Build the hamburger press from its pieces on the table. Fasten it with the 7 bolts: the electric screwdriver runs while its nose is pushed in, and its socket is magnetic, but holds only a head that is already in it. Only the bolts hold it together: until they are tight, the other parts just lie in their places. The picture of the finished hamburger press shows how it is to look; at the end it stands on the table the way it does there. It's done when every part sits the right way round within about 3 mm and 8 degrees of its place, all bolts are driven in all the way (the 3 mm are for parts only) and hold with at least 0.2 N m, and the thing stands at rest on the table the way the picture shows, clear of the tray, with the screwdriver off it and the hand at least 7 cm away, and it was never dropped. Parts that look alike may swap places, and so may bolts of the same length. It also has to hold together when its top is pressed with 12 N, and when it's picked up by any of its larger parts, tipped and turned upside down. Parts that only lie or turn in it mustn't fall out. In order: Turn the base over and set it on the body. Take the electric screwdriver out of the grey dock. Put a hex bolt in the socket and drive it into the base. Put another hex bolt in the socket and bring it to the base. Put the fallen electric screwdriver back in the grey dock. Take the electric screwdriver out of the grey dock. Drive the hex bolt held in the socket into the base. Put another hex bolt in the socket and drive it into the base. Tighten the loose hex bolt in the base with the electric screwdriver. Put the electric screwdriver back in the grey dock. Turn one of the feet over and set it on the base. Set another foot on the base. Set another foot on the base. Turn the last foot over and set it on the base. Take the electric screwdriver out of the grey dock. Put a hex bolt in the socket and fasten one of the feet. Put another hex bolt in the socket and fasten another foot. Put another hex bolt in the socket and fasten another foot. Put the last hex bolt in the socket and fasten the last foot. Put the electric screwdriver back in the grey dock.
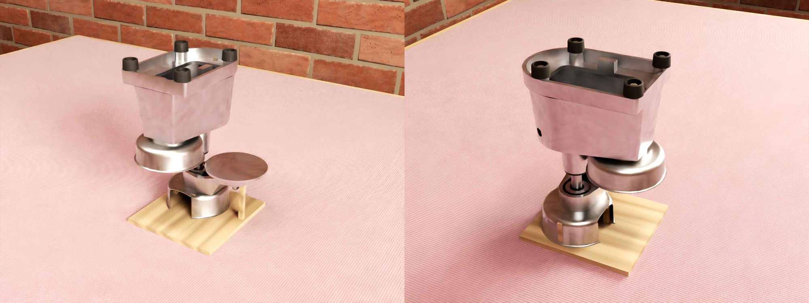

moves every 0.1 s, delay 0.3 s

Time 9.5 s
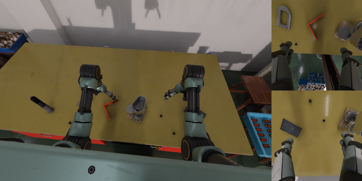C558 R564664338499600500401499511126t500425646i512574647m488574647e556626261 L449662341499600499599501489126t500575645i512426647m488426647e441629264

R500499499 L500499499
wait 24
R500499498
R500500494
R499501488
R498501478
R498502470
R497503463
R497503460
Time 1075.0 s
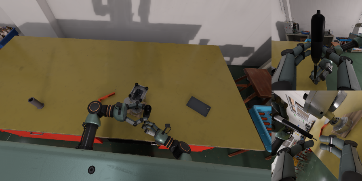C558 R509674303421504562540580545013t500485630i512514631m488514631e550626202 L509637304600501490490500400026t500521644i512478646m488478646e444631231

R500505499 L500490499
R501505499 L500486499
R500504500t500498500i500502500m500502500 L500482498500500499500
R501499502502499500500t500494500i500506500m500506500 L500477498
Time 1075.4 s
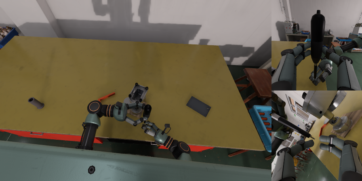C558 R509675303422504562540580545013t500485630i512514631m488514631e550627203 L509636304600501490490500400026t500521644i512478646m488478646e444631231

R502494503503498499500t500498500i500502500m500502500 L500474499
R503486505505496498500t500491501i500509500m500509500 L500471499
R505479507508494498500t500498500i500501500m500502500 L500469499
R507471511511492497500t500491500i500509500m500509500 L499469501
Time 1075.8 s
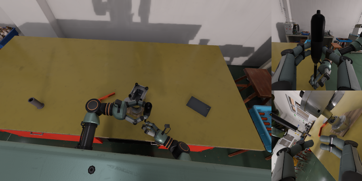C558 R509676304421503561540579547019t500482630i512517631m488517631e551627204 L509628303600500490490500400026t500521644i512478646m488478646e445631230

R508465514513491496500t500489500i500511500m500511500 L498471504
R508459516515490496500t500490500m500510500 L497476512
R508455518517488496500 L496481521500501499500
R509454518518488495500 L494487534500502499500
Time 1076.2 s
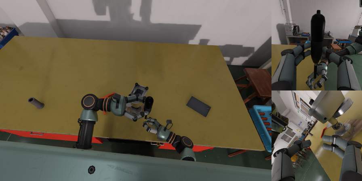C558 R512666307416500554538571560031t500475630i512523631m488523631e556629207 L509616304600500490490500400026t500521644i512478646m488478646e446631232

R510453519518488495500 L492492543
R510454519517488495500 L492497543501501499500
R510452520518487495500 L492499537501501499500
R510451519518488496500 L494500525
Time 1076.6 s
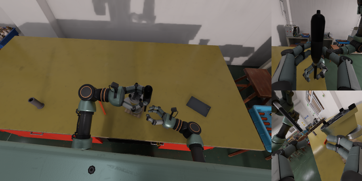C558 R515648314408495539531551580047t500467630i512532631m488531631e563631217 L507609315599500488488500401026t500521644i512478646m488478646e442632248

R510451517518488496500 L495500515
R508453516517488496500 L498500506500500500500
R506454515517488495500 L499499501
R499463514514491496500
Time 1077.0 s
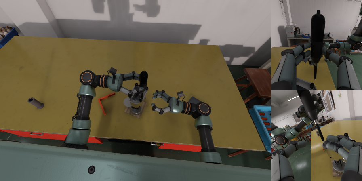C558 R519629321402494520518527594048t500467630i512532631m488532631e571631232 L504610328599499487487501401026t500521644i512478646m488478646e438630259

R492471511511493497500
R484481506507495499500
R480489502503497499500
R482496499501499500500
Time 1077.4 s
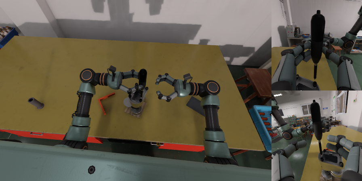C558 R521612327400498504504505600048t500467630i512532631m488532631e572629249 L504610330599499487487501401026t500521644i512478646m488478646e438630260

R487498498
R493500498
hold
R500499499
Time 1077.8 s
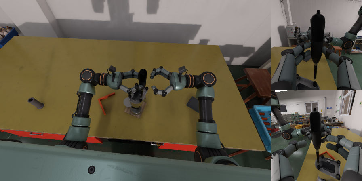C558 R514609328400499500500500600048t500467630i512532631m488532631e565629252 L504610330599499487487501401026t500521644i512478646m488478646e438630260

hold
hold
hold
hold
hold
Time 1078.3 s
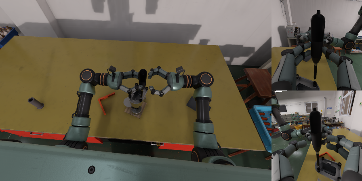C558 R513609328400499501501500600048t500467630i512532631m488532631e564629252 L504610330599499487487501401026t500521644i512478646m488478646e438630260

hold
hold
hold
hold
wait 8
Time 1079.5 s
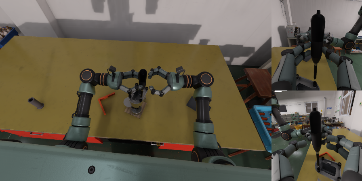C558 R513609328400499501501500600048t500467630i512532631m488532631e564629252 L504610330599499487487501401026t500521644i512478646m488478646e438630260

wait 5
L500500499
L500502499
L499504498
L499506498
L499507499
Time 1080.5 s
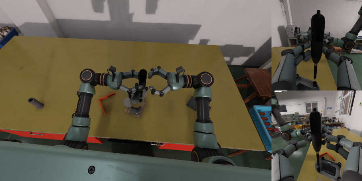C558 R513609328400499501501500600048t500467630i512532631m488532631e564629252 L504610330599499487487501401026t500521644i512478646m488478646e438630260

L499507499
L499506499
L500504499
L500501499
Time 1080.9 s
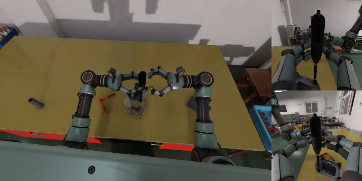C558 R513609328400499501501500600048t500467630i512532631m488532631e564629252 L503614330599499487487501401026t500521644i512478646m488478646e438630259

hold
hold
hold
hold
hold
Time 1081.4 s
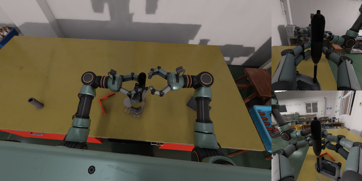C558 R513609328400499501501500600048t500467630i512532631m488532631e564629252 L503615330599499487487501401026t500521644i512478646m488478646e438630259

hold
hold
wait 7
L500500498
L500502498
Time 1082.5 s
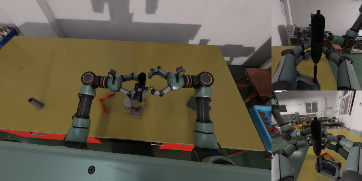C558 R513609328400499501501500600048t500467630i512532631m488532631e564629252 L503615330599499487487501401026t500521644i512478646m488478646e438630259

L500502498
hold
hold
hold
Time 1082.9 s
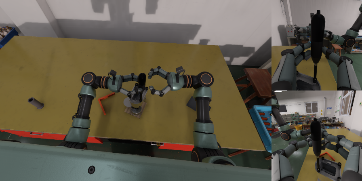C558 R513609328400499501501500600048t500467630i512532631m488532631e564629252 L503616329599499487487501401026t500521644i512478646m488478646e438630259

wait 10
Li500517494
hold
hold
hold
hold
hold
L500499499
L500500499
L500501499
L500502498
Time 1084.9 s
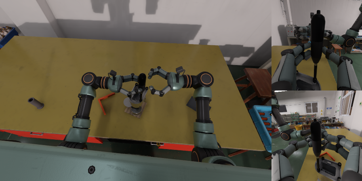C558 R513609328400499501501500600048t500467630i512532631m488532631e564629252 L503616329599499487487501401026t500521644i512478646m488478646e438630259

L500502498
hold
L500500499
L500500499
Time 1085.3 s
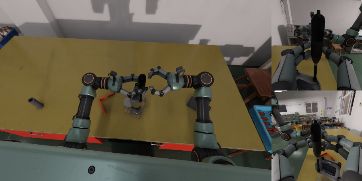C558 R513609328400499501501500600048t500467630i512532631m488532631e564629252 L503617329599499487487501401026t500521644i512478646m488478646e438630259

L500500499
L500500499
hold
Lm500518494
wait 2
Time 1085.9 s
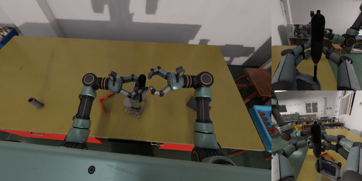C558 R513609328400499501501500600048t500467630i512532631m488532631e564629252 L503618330599499487487501401026t500521644i512478646m488478646e438630259

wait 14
L500501499
L500502499
hold
L500502499
hold
L500502499
hold
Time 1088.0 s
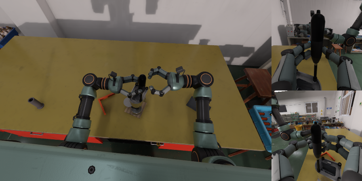C558 R513609328400499501501500600048t500467630i512532631m488532631e564629252 L503618330599499487487501401026t500521644i512478646m488478646e438630259

L499502499
hold
L500503499
hold
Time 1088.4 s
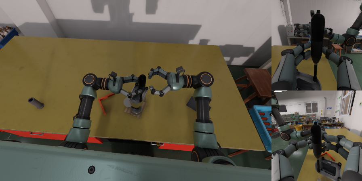C558 R513609328400499501501500600048t500467630i512532631m488532631e564629253 L503618330599499487487501401026t500521644i512478646m488478646e438630259

hold
hold
hold
hold
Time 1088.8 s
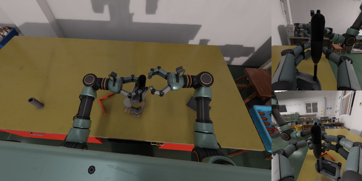C558 R513609328400499501501500600048t500467630i512532631m488532631e564629253 L503619330599498487487501401026t500521644i512478646m488478646e438630259

hold
hold
hold
hold
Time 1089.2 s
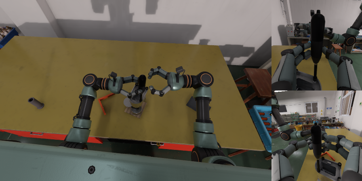C558 R513609328400499501501500600048t500467630i512532631m488532631e564629253 L503619330599498487487501401026t500521644i512478646m488478646e438630259

hold
hold
L499502499
hold
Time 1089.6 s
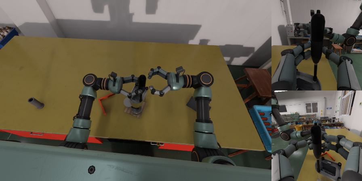C558 R513609328400499501501500600048t500467630i512532631m488532631e564629253 L503619330599498487487501401026t500521644i512478646m488478646e438630259

L500502498
hold
L500503499
hold
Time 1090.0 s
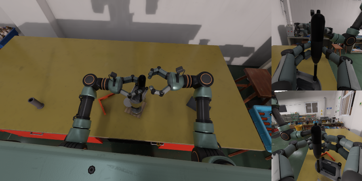C558 R513609328400499501501500600048t500467630i512532631m488532631e564629253 L503619330599498487487501401026t500521644i512478646m488478646e438630259

hold
hold
hold
hold
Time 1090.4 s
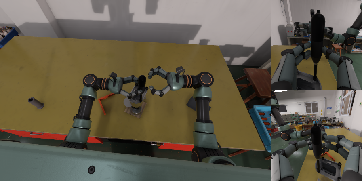C558 R513609328400499501501500600048t500467630i512532631m488532631e564629253 L503619330599498487487501401026t500521644i512478646m488478646e438630259

hold
hold
hold
hold
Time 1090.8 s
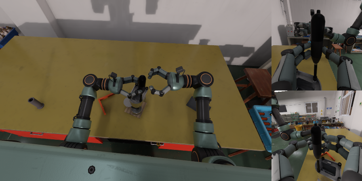C558 R513609328400499501501500600048t500467630i512532631m488532631e564629253 L503619330599498487487501401026t500521644i512478646m488478646e438631259

hold
hold
hold
hold
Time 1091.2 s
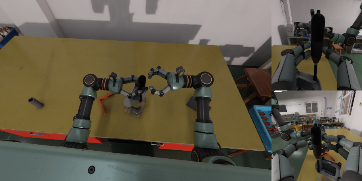C558 R513609328400499501501500600048t500467630i512532631m488532631e564629253 L503619330599498487487501401026t500521644i512478646m488478646e438630259

hold
hold
hold
hold
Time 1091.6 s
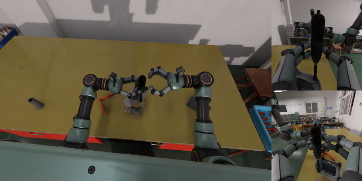C558 R513609328400499501501500600048t500467630i512532631m488532631e564629253 L503620330599498487487501401026t500521644i512478646m488478646e438630259

R499500499
R495500499
R491501499
R486501498
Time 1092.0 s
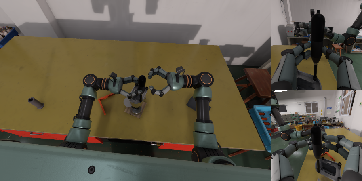C558 R513609328400499501501500600048t500467630i512532631m488532631e564629252 L503620330599499487487501401026t500521644i512478646m488478646e438630259

R482502497
R481502497
R484501498
R490500499
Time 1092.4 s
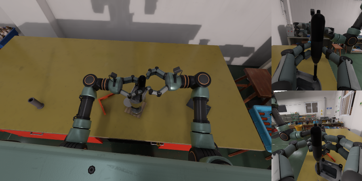C558 R507610328400499501501500600048t500467630i512532631m488532631e558629252 L503620330599499487487501401026t500521644i512478646m488478646e438630259

R495499499
R498499499
hold
hold
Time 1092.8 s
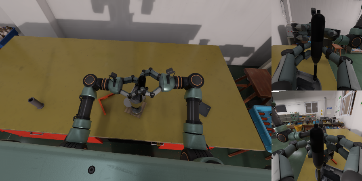C558 R503610328400499501501500600048t500467630i512532631m488532631e554629252 L503620330599499487487501401026t500521644i512478646m488478646e438631259

Rt500504500i500495500m500495500
hold
R501500499m500495500
Ri500499499m500499499
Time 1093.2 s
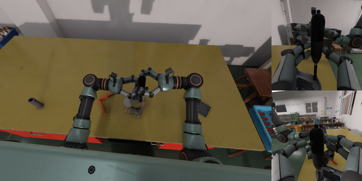C558 R502610328400499501501500600048t500467630i512532631m488532631e553629252 L503620330599499487487501401026t500521644i512478646m488478646e438630259

Rt500505499i500498499m500498499
Rt500508497i500495498m500496498
R500499499t500509497i500493498m500494498
hold
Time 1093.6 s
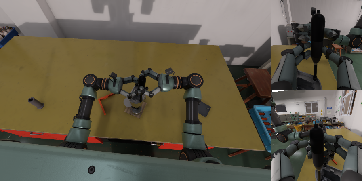C558 R503610328400499501501500600039t500472630i512527630m488527630e553629252 L503620330599499487487501401026t500521644i512478646m488478646e438630259

Rt500506498i500494498m500493498
Rt500510496i500491497m500490497
R501499500
Rt500512495i500489496m500489496
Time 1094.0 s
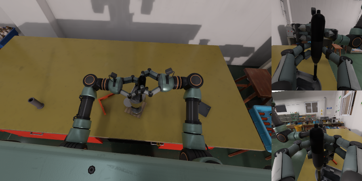C558 R503610328400499501501500600028t500478628i512523629m488523629e553629252 L503620330599499487487501401026t500521644i512478646m488478646e438630259

Ri500489496m500489496
hold
Ri500489496m500489496
hold
Rt500513494
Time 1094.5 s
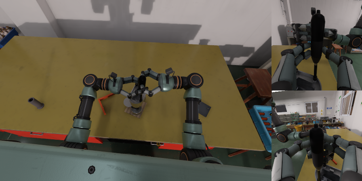C558 R503610328400499501501500600027t500479628i512522630m488522629e554629252 L503620330599499487487501401026t500521644i512478646m488478646e438630259

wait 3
R500500499
hold
R500501499
hold
R500501499
hold
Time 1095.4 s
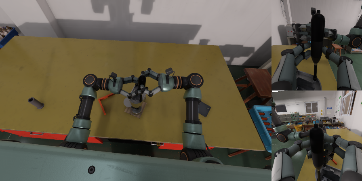C558 R503610328400499501501500600027t500479628i512522630m488522630e554629252 L503620330599499487487501401026t500521644i512478646m488478646e438630259

R500501499
Rt500511495m500488494 L500501498
Lm500517494
Ri500488495m500488495
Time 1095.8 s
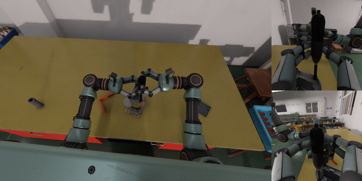C558 R503610328400499500500500600026t500479628i512523630m488523630e553629252 L503620330599499487487501401026t500522645i512478646m488479646e438631259

R500501499 Lm500518494
hold
L500501499
hold
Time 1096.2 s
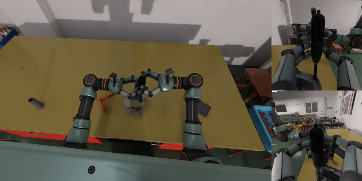C558 R503611328400499501501500600026t500479628i512522630m488522630e554629252 L503620330599499487487501401026t500521644i512478646m488478646e438631259

hold
R500501500
hold
hold
